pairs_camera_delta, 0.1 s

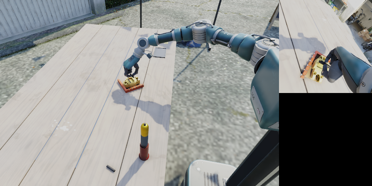R -50 -105 1137, 5 73 68, -89 34 -31, 0, tips 17 35 106, 19 55 108, 7 44 68, -10 41 61, -21 40 55. Base. Camera 1538, -1 -73 -69

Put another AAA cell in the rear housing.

position x=+0 y=+2 z=+10 rotation rx=-0.1 ry=-1.4 rz=-1.4 thumb thumb_x=+0 thumb_y=+2 thumb_z=-1 index index_x=+1 index_y=-3 index_z=-2 middle middle_x=+0 middle_y=+0 middle_z=+0 ring ring_x=+0 ring_y=+0 ring_z=+1 little little_x=+0 little_y=+0 little_z=+1 | base forward=+0 left=+0 turn_left=+0.0
